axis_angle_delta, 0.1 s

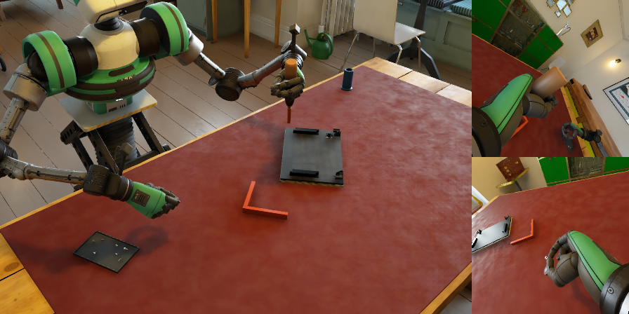R 520 -112 864, -27 77 -58, 96 20 -17, 0, tips 18 38 106, 19 51 107, 7 44 70, -10 41 62, -22 40 56. L 563 229 1091, 2 -99 -13, -99 -4 10, 0, tips 14 -46 121, 23 -44 124, 5 -46 123, -9 -34 67, -21 -35 66. Base. Camera 1409 -653 1720, -62 54 -58, 66 75 0

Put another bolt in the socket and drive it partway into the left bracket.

right position: 0.5 4.4 1.3; rotation: 0.91 0.17 0.38 9.1; thumb: 0.0 0.1 0.0; index: 0.0 -0.1 -0.1; middle: 0.0 0.0 0.0; ring: 0.0 0.0 0.0; little: 0.0 0.0 0.0
left position: -0.6 -4.4 2.8; rotation: -0.46 -0.34 -0.82 3.6; thumb: 0.2 -2.0 -1.0; index: -0.6 1.5 -0.9; middle: 0.0 1.1 -0.7; ring: 0.0 -0.3 -0.5; little: 0.0 -0.4 -0.7
base: 0.0 0.0 0.0
